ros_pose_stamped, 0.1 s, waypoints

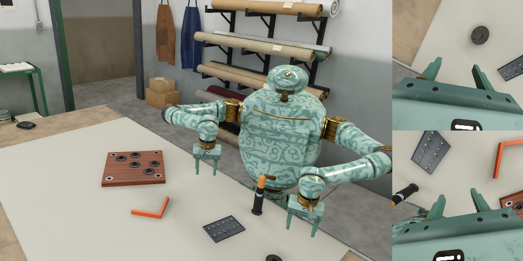R 460 -227 194, 1 1 -100, 35 -94 -1, 60. L 557 176 131, -1 0 -100, 0 -100 0, 73. Base. Camera 1447 140 863, -84 -36 -42, -41 91 4
right_pose: {position: {x: 0.4598, y: -0.2266, z: 0.1942}, orientation: {x: -0.984, y: -0.178, z: -0.004, w: 0.004}}
right_gripper: {position: 0.0602}
left_pose: {position: {x: 0.5571, y: 0.1760, z: 0.1310}, orientation: {x: -1.000, y: -0.002, z: 0.007, w: 0.002}}
left_gripper: {position: 0.0728}
base: {forward: 0.0000, left: 0.0000, turn_left: 0.000}

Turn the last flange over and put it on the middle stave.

right_pose: {position: {x: 0.4497, y: -0.2530, z: 0.2142}, orientation: {x: -0.998, y: -0.070, z: 0.002, w: 0.000}}
left_pose: {position: {x: 0.5876, y: 0.1568, z: 0.1110}, orientation: {x: -1.000, y: -0.007, z: 0.002, w: 0.001}}
base: {forward: 0.0000, left: 0.0003, turn_left: 0.000}
